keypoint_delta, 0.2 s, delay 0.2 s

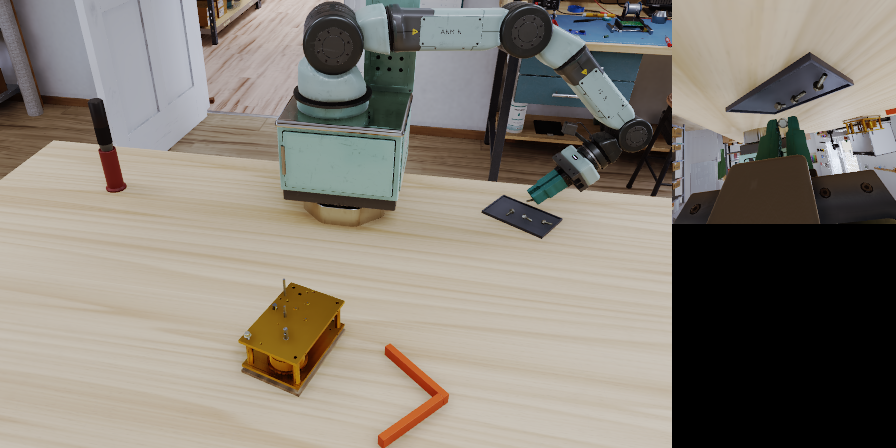R 442 666 1095, -77 62 -11, 14 0 -99, 11. Camera 719, 0 56 83, 100 0 0

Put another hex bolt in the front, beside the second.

R459480465513514486504506508
